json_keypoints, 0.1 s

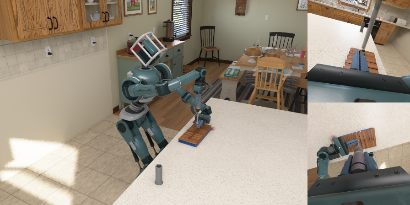R 485 -54 296, 0 0 -100, -6 -100 0, 33. L 493 -43 98, 2 -98 -19, -100 -2 0, 2. Base. Camera 1035 -1652 985, -45 80 -39, 87 49 0
{"right": {"points": [485.6, -54.2, 415.6, 487.0, -27.9, 295.7, 483.8, -80.3, 295.6]}, "left": {"points": [489.8, 74.5, 121.2, 481.8, -43.5, 98.3, 503.6, -43.0, 98.4]}, "base": [0.0, 0.0, 0.000]}

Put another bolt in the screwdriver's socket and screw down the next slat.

{"right": {"points": [485.5, -54.3, 416.7, 485.9, -44.2, 296.7, 484.7, -64.3, 296.7]}, "left": {"points": [489.4, 74.8, 121.5, 482.4, -43.2, 98.5, 502.4, -42.7, 98.6]}, "base": [-0.1, 0.0, 0.000]}
